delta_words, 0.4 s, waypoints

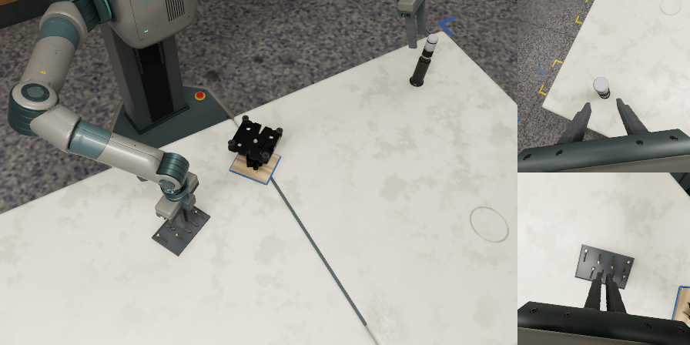R -189 1311 658, 0 100 1, 47 -1 88, 10. L 514 1193 1245, 29 94 -18, -53 0 -85, 60. Base. Camera 2128, 1 85 53, 100 -1 0

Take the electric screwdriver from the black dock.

R left 2 down 17 near 2 cw 2 L right 0 B500500500
